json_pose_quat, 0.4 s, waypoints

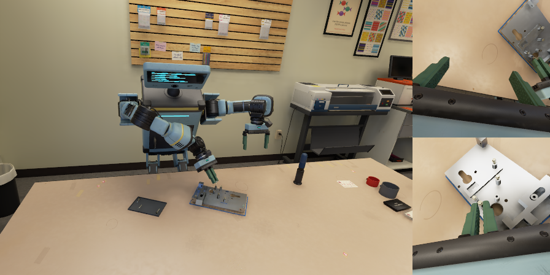R 479 167 68, 59 38 -71, 49 -87 -5, 8. L 456 382 235, 18 1 -98, 1 -100 0, 110. Base. Camera 1464 -206 731, -88 28 -38, 27 96 7
{"right": {"position": [0.479, 0.167, 0.068], "rotation": [0.120, -0.897, -0.226, -0.360], "gripper": 0.008}, "left": {"position": [0.456, 0.382, 0.235], "rotation": [0.003, -0.996, -0.002, -0.091], "gripper": 0.110}, "base": [0.000, 0.000, 0.000]}

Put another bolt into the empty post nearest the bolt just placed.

{"right": {"position": [0.479, 0.167, 0.064], "gripper": 0.006}}
